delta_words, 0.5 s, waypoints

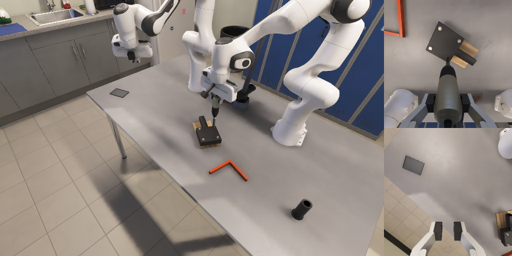R -304 509 1065, 0 97 26, 100 0 -2, 17. L 132 586 819, -1 100 -1, -69 0 72, 36. Camera 841, 1 69 72, 100 -2 0

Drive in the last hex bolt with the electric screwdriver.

R right 0 L right 1 down 4 away 1 tipaway 0 close 36
